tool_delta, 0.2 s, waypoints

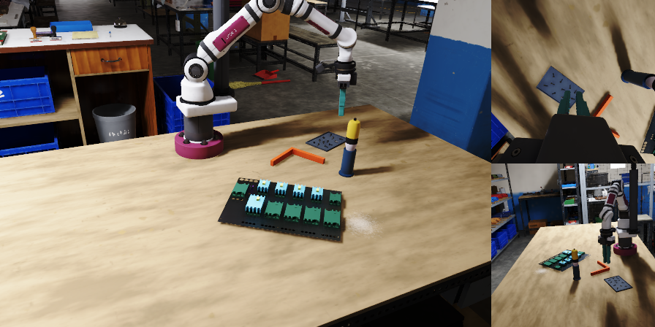R 344 480 1303, 7 100 0, -22 1 -98, 11. Camera 621, 1 47 88, 100 -2 0

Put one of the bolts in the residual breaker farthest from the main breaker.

R501469542501502477500
